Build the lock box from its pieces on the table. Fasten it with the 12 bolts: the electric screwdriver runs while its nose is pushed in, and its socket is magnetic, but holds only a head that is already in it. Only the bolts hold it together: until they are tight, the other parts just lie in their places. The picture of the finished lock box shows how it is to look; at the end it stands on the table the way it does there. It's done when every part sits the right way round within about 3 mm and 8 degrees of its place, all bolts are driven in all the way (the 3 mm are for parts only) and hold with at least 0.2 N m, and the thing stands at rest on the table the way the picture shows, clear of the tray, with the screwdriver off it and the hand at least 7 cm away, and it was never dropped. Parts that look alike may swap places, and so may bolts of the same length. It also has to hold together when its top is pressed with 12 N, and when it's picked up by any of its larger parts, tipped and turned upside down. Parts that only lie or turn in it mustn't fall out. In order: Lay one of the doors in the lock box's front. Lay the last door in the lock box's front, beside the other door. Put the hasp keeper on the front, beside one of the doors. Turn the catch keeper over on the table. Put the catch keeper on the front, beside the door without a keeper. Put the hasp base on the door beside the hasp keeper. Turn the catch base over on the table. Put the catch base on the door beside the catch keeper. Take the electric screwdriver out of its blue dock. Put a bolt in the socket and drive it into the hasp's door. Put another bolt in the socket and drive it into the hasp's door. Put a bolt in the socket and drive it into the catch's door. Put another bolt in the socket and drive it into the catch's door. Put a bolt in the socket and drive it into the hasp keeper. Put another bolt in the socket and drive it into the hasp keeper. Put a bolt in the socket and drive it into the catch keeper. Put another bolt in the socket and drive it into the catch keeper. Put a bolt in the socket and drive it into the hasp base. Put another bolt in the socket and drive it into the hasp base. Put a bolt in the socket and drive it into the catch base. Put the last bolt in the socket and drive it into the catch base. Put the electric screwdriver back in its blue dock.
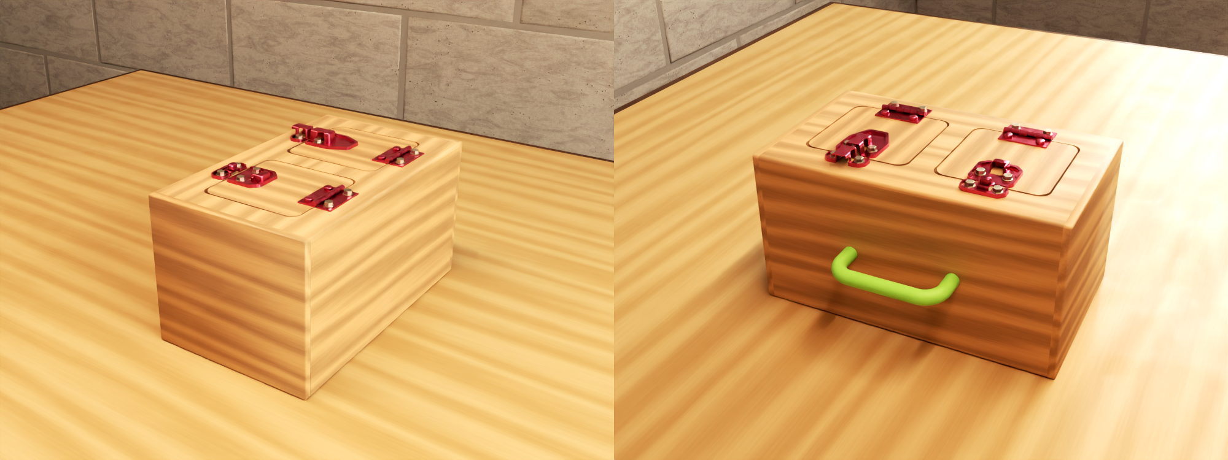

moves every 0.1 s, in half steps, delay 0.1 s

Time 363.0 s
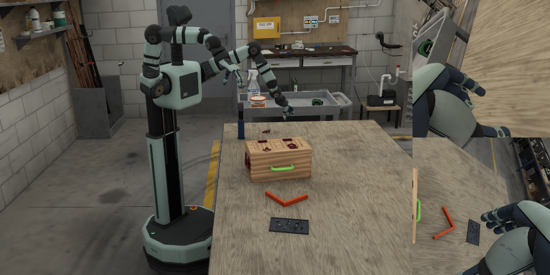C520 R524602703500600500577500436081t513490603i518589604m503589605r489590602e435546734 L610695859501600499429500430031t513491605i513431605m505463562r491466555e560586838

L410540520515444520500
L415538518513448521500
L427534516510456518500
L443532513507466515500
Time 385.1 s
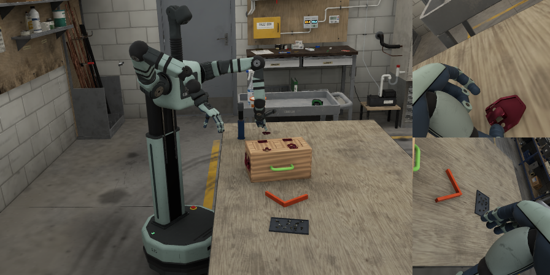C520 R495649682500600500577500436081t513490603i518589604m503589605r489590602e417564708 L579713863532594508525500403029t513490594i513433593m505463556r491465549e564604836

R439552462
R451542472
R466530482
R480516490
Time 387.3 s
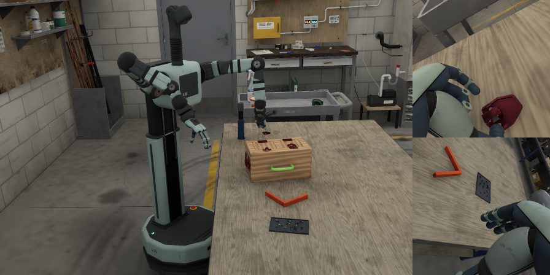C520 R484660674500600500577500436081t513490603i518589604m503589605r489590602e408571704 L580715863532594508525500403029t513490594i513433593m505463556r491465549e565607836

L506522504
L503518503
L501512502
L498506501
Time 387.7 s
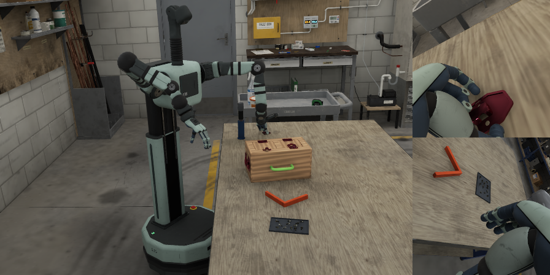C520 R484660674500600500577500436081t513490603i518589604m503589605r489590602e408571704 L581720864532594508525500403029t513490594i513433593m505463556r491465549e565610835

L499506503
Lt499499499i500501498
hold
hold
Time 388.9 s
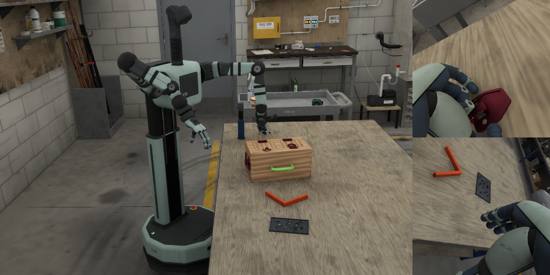C520 R484660674500600500577500436081t513490603i518589604m503589605r489590602e408571704 L581721864532594508525500403027t513488590i513433591m505464562r491466556e565611835

Lt501494500i501506499m500500497
Lr500500497
L498500501t500495499i500504499m500500497
Lt500495499i500504499m500500497r500500498
Lr500500498
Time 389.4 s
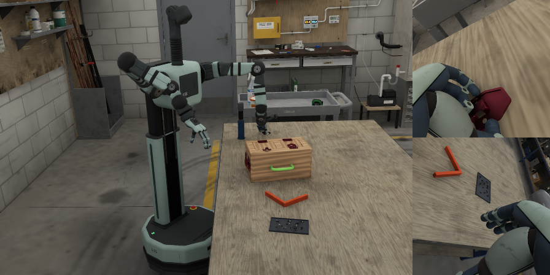C520 R484660674500600500577500436081t513490603i518589604m503589605r489590602e408571704 L581721863532594508525500403022t513485590i514437591m505463559r491466553e565611835

Li500505499m500500497r500500498
Lt500494499i501505499r500500498
Lm500500498r500500498
Lm500500498r500499498
Lr500499498
Lm500499498r500499498
hold
Lr500499499
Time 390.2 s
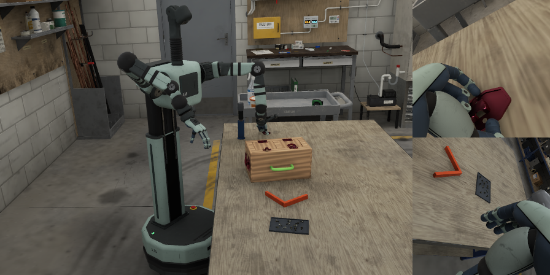C520 R484660674500600500577500436081t513490603i518589604m503589605r489590602e408571704 L581721863532594508525500403022t514485590i514436591m505463553r491465548e565611835

Lr500499499
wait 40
L498496501
L498486501
L501468502i501506499
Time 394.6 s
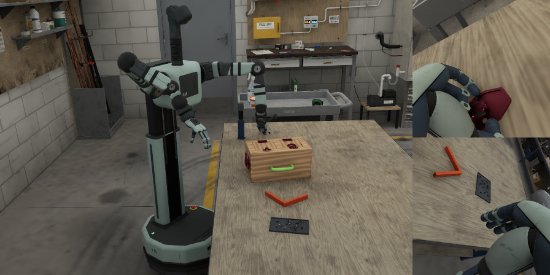C520 R484660674500600500577500436081t513490603i518589604m503589605r489590602e408571704 L581720863532594508525500403022t513485591i514436591m505462553r491464547e565610835

L501448502
L501426502
L499410503i500506499
L498398501t500494498
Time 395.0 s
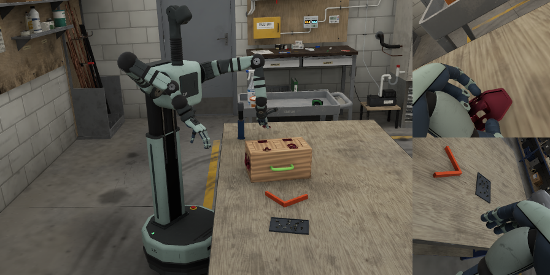C520 R484660674500600500577500436081t513490603i518589604m503589605r489590602e408571704 L581708863532594508525499403022t513485591i514437591m505462553r491464547e564601838

L497394499
L498390501
L499392503
L499404503
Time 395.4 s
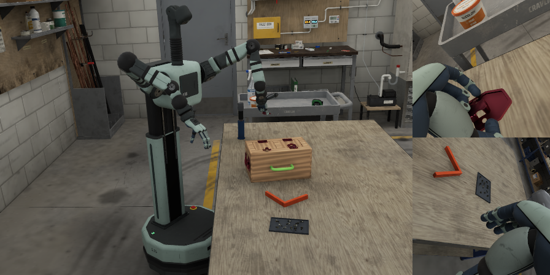C520 R484660674500600500577500436081t513490603i518589604m503589605r489590602e408571704 L581682863532594508525499403022t513484590i513436592m505462553r491464547e556577845

L500422500
L500444500
L500464500t500494499
L501482502
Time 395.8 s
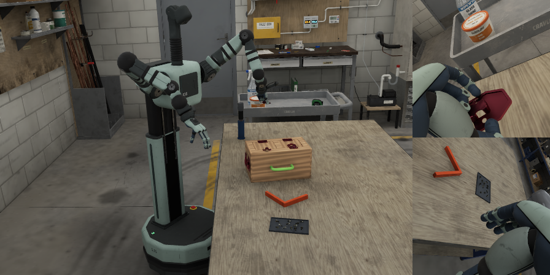C520 R484660674500600500577500436081t513490603i518589604m503589605r489590602e408571704 L581670863532594508525499403022t513484590i513436592m505462553r491464547e550568848

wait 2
Li501506498
L498500501
hold
B502496500
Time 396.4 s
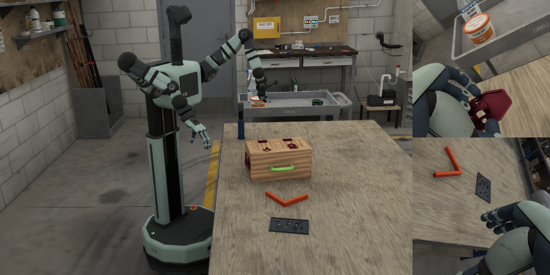C520 R484660674500600500577500436081t513490603i518589604m503589605r489590602e408571704 L581669863532594508525500403022t513484591i513437592m505462553r491464547e549567848

B505490500
B508483500
B512476500
B515469499
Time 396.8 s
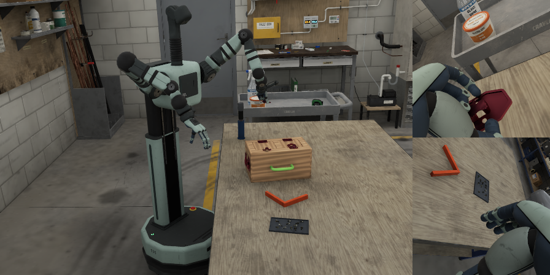C520 R483659670500600500577500436081t513490603i518589604m503589605r489590602e406572697 L580669858532594508525499403022t513484591i514437592m505462553r491464547e547567841

B518462499
B521457499
B524452500
B526447499
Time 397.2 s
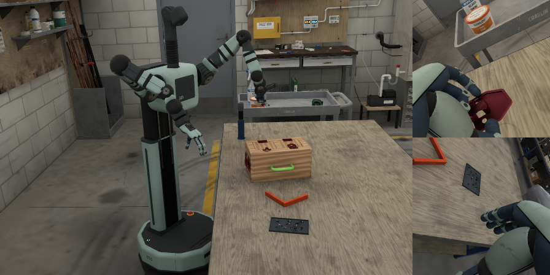C520 R478660651500600500577500436081t513490603i518589604m503589605r489590602e401571677 L576669839532594508525500403022t513484591i514437592m505462553r491464547e543567821

B528443499
B529441499
B531437499
B532435499
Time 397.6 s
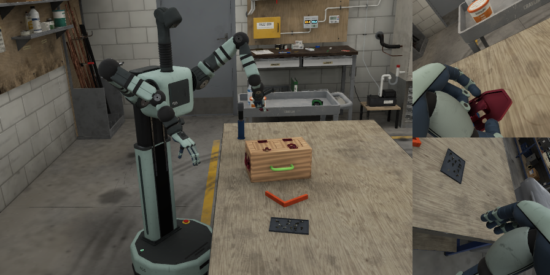C520 R471660624500600500577500436081t513490603i518589604m503589605r489590602e394571650 L570669812532594508524500403022t513484591i514437592m505462553r491464547e536567793

B532435499
B532435499
B531435500
B530437500
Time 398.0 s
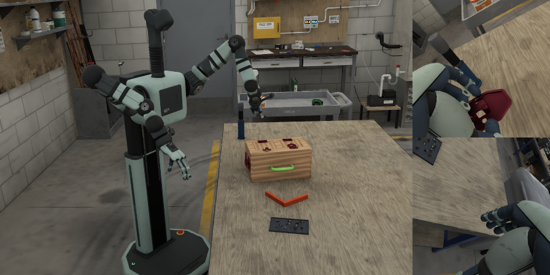C520 R463660593500600500576500436081t513490603i518589604m503589605r489590602e386571620 L562669781532594508524500403022t513484591i514437592m505462553r491464547e529567763

B530439499
B529443499
B526446499
B524451499
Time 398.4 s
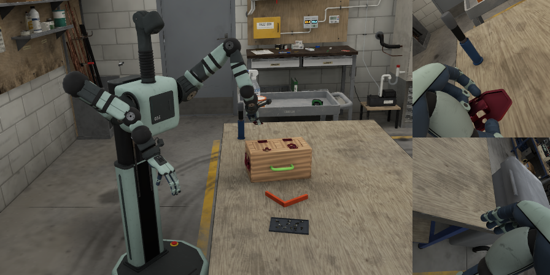C520 R457660569500600500576500435081t513490603i518589604m503589605r489590602e381571599 L556669757532594508524500403022t513484591i514437592m505462553r491464547e524567742

B522456499
B519462500
B515468500
B512474500
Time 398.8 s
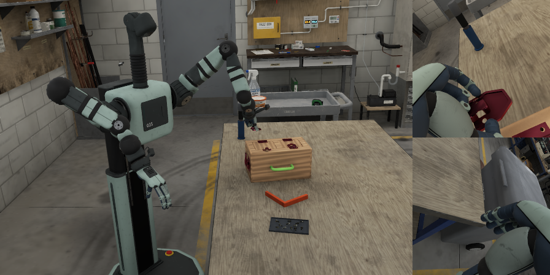C520 R451660546500600500576500435081t513490603i518589604m503589605r489590602e375571575 L550669733532594508524500403022t513484591i514437592m505462553r491464547e517567718

Lt501494499 B510480500
B506488500
hold
hold
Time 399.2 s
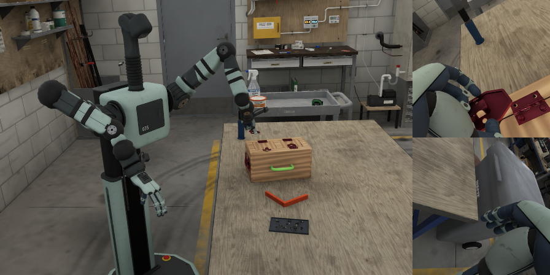C520 R449660538500600500576500435081t513490603i518589604m503589605r489590602e373571569 L548669726532594508524500403022t513484591i514437592m505462553r491464547e516567712

hold
hold
hold
hold
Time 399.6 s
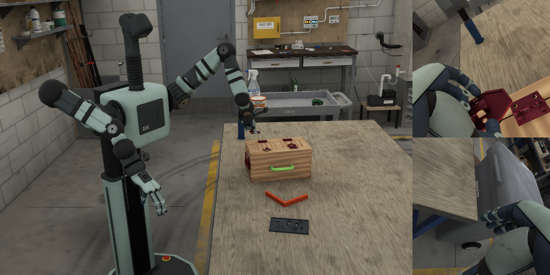C520 R449659539500600500576500435081t513490603i518589604m503589605r489590602e373571569 L548669727532594507524499403022t514484591i514437592m505462553r491464547e516567712

hold
hold
hold
hold
